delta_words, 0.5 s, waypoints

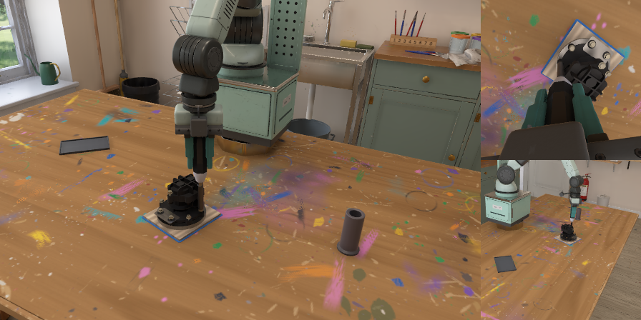R -74 384 714, 0 100 0, -100 0 -8, 30. Camera 545, 2 47 88, 100 -3 0

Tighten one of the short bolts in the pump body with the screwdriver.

R down 6 away 1 tipaway 0 close 30
